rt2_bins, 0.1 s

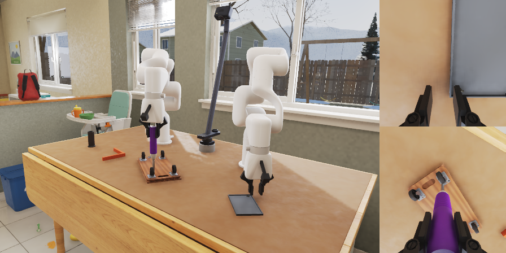R 513 69 218, 2 1 -100, 43 -90 1, 31. L 379 513 42, 0 0 -100, 68 -73 0, 30. Camera 1305 929 500, -76 -62 -21, -64 77 2

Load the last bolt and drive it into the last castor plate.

0 128 128 128 128 128 128 255 128 129 127 128 128 128 169
